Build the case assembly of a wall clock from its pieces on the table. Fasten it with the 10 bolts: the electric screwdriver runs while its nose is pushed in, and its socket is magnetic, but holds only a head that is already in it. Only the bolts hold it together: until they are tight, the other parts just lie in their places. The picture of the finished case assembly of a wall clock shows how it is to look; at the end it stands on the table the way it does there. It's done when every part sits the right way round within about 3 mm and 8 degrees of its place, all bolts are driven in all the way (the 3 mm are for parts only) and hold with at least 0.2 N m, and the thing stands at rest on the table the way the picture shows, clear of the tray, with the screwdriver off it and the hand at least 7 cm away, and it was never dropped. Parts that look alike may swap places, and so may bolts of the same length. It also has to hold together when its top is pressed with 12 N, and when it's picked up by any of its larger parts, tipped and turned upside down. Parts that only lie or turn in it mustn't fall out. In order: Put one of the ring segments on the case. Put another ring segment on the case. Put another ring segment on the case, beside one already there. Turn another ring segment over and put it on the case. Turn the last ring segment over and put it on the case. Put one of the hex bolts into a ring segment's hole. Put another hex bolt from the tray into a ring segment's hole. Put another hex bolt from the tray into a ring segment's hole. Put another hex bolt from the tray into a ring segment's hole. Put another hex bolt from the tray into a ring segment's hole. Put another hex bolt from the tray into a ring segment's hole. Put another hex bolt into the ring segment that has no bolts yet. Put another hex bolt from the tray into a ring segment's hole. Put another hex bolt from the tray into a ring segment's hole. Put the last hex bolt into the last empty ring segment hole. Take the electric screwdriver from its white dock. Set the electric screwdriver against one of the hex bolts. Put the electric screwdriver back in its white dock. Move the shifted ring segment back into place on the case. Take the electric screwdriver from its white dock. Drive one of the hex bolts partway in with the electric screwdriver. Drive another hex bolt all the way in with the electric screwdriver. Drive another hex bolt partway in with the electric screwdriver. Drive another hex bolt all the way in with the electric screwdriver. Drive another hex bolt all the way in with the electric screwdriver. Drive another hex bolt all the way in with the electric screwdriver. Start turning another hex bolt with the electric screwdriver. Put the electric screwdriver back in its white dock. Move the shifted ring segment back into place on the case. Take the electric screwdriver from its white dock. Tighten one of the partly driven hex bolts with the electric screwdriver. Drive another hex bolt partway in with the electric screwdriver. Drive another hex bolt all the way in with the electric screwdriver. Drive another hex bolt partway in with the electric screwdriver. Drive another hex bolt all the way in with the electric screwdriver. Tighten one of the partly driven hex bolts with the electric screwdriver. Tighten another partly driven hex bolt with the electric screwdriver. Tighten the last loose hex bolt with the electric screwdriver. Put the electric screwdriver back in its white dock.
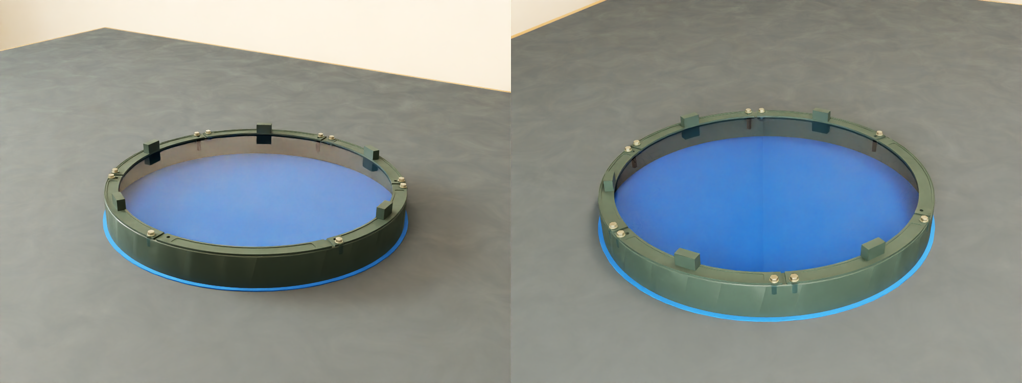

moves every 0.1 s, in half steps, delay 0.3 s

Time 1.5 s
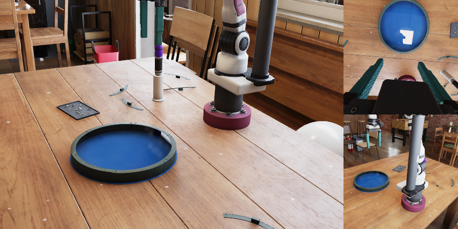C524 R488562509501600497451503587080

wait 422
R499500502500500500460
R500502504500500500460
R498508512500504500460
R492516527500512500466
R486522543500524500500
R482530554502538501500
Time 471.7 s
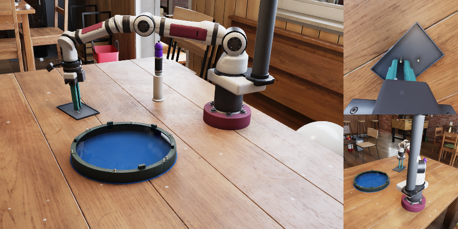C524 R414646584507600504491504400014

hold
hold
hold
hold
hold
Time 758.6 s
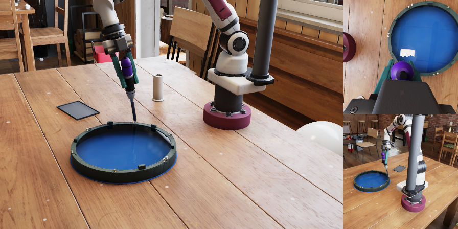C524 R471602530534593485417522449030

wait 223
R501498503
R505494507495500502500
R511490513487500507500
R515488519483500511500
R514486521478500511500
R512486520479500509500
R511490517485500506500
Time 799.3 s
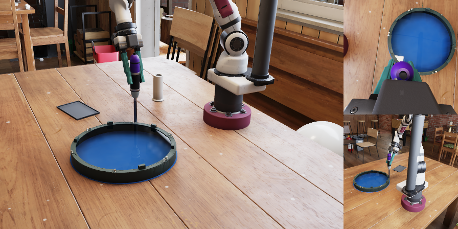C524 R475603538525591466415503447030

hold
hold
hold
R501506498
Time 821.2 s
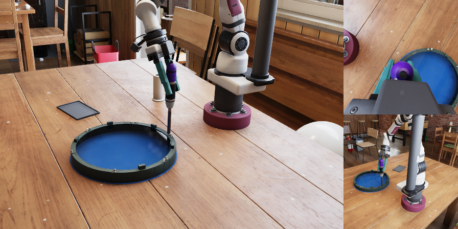C524 R503603519536591478445502417030

R502458501
R500468500
R505486496
R508500493
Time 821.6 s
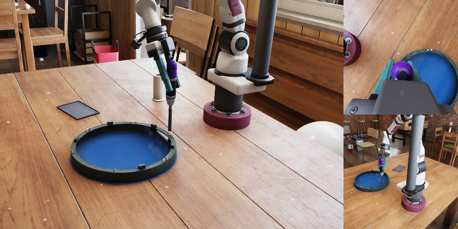C524 R504599519536591479445503417030

R507512495
R504518497
R500514500
R500506500
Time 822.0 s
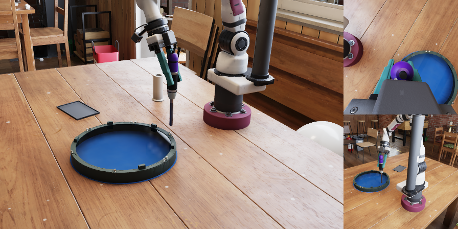C524 R505596518537591479445503417030

hold
hold
hold
hold
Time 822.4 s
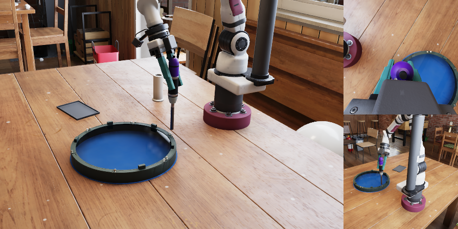C524 R505599518537590479445503417030

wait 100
R502500505496500503500
R506502510494500506500
R509504516493500510500
R510506519491500513500
R510508519490500510500
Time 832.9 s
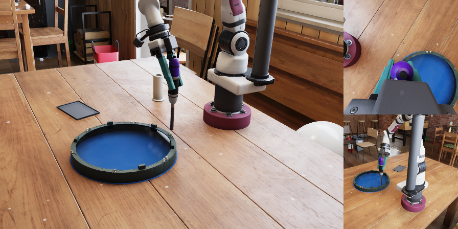C524 R506599518535591477445500417030

R509508516493500510500
R505508512
R502506505498498504500
R500506500
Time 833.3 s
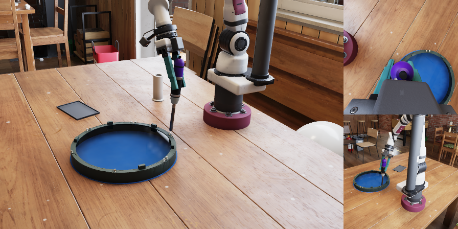C524 R508601522527591470445489417030

R500506500
R498508499
R498508499
R502506501
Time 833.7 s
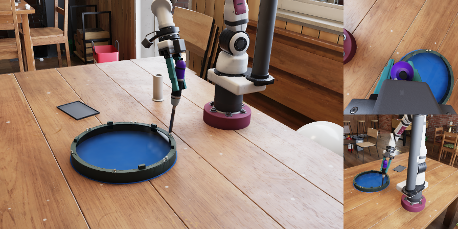C524 R508603523526592469446487417030

R504506502499500502500
R504504502497500501500
hold
R501504498500500500500
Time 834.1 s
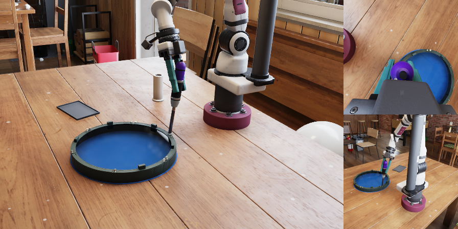C524 R508604523525592468446486417030

R499504497
R494504494502500496500
R490502490507500492500
R487500486510500490500
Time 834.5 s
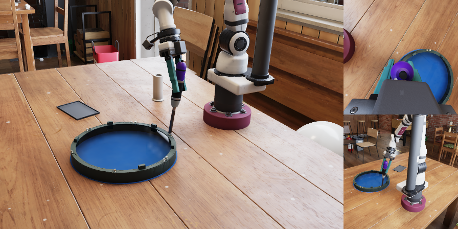C524 R508604523524592468446485417030

R487500486510502490500
R487502486508502489500
R488506489507500490500
R493506492506500494500
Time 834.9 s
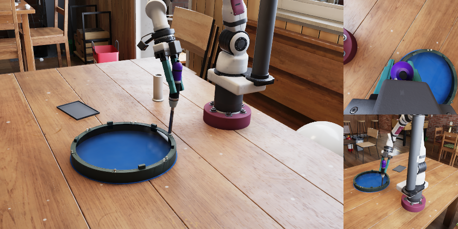C524 R506603521531591474445494416030

R497504494502500496500
R499504497501500498500
hold
hold
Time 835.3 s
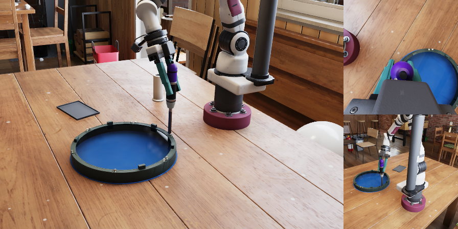C524 R504603519536591478445502416030

hold
hold
hold
hold
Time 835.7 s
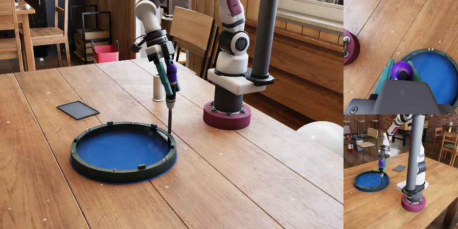C524 R504603519536591479445502416030

hold
hold
hold
R501504498
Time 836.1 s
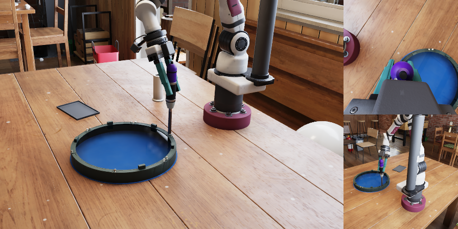C524 R504603519536591479445502416030

hold
R500504500
hold
hold
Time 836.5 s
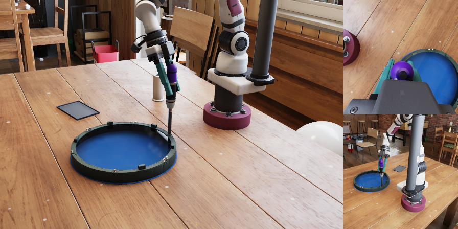C524 R504603519536591479445503416030

R501504498
hold
hold
R500506500
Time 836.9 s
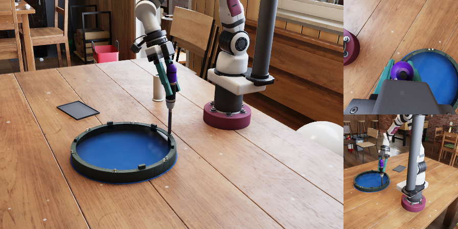C524 R504603519537591479445503416030

R501508498
hold
hold
R500504500
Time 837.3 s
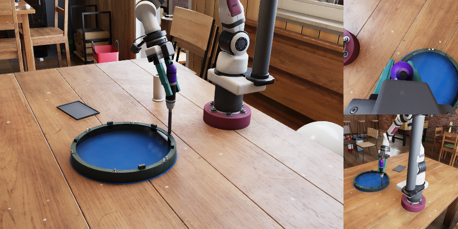C524 R504604519537591479445503416030

hold
R501506498
hold
hold
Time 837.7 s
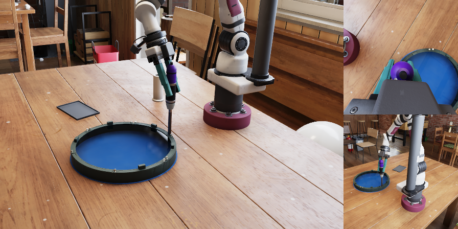C524 R504604519537591479445503416030

hold
hold
hold
hold
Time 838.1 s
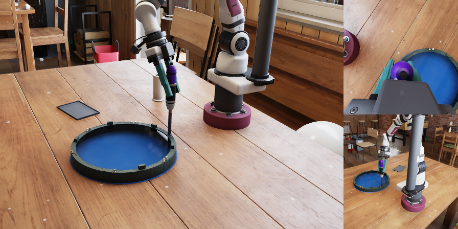C524 R504604519537591479445503416030

hold
R500506500
hold
hold
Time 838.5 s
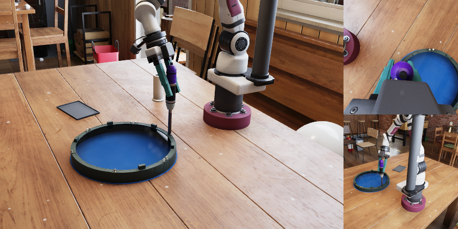C524 R504604519537591479446503416030

hold
hold
hold
hold
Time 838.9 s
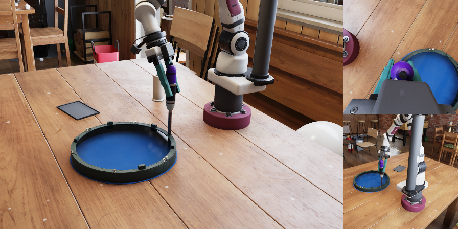C524 R504604519537591479445503416030

hold
hold
hold
hold
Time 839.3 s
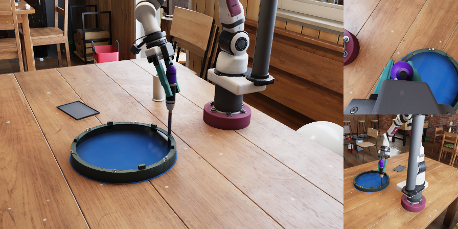C524 R504604519537591479445503416030

hold
hold
hold
hold
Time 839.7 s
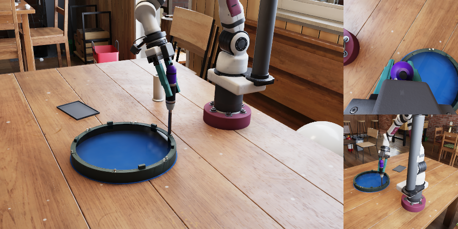C524 R504604519537591479445503416030

R501502498
R501494498
R501482498500502500500
R502462496500504500500
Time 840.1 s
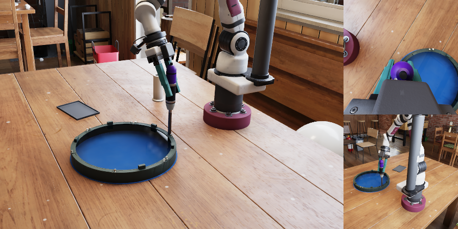C524 R504604519537591479445503416030

R502450492
R510464482
R515488476498498499500
R512508482498498499500
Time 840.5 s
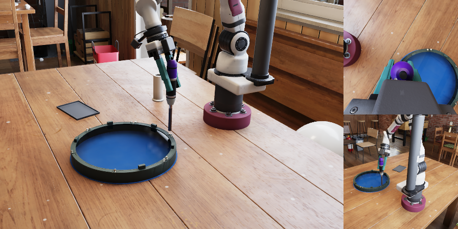C524 R504599518536591478444503417030

R507516490
R505512496
hold
hold
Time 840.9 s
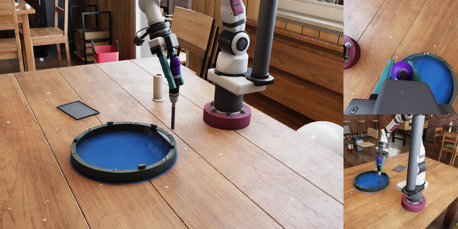C524 R506597515537591478445503417030

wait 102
R498500504498498499500
R496500512494498499500
R494502519489500499500
R492506527486502497500
